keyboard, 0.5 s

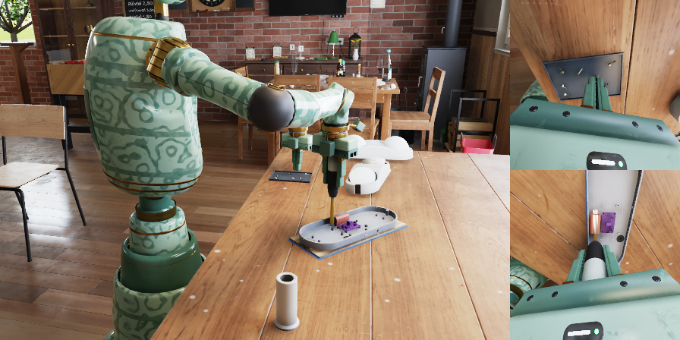R 198 398 1074, 1 100 0, 73 -1 -68, 30. L 143 503 1508, -2 100 -4, 83 0 -56, 2. Base. Camera 542, -1 32 95, 100 2 0

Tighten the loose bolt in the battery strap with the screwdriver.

R> r1 x30 L> x1
